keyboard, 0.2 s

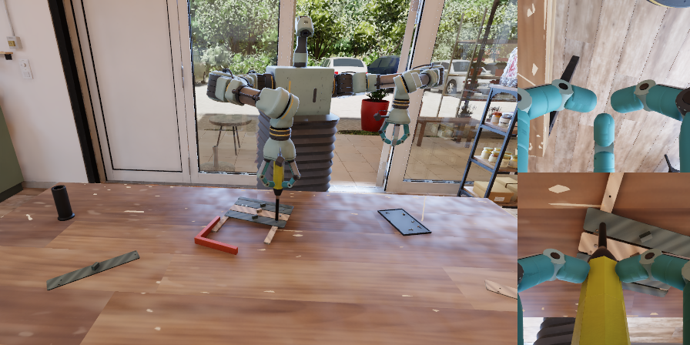R 64 367 788, 1 100 5, -84 -2 54, 25, tips 0 -21 132, 17 9 132, -18 10 132. L 549 338 1132, 0 100 0, -64 0 76, 15, tips 0 15 132, 13 -8 133, -14 -8 133. Base. Camera 511, 1 38 92, 100 -2 0

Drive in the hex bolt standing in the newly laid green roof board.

R> d1 s1 x15
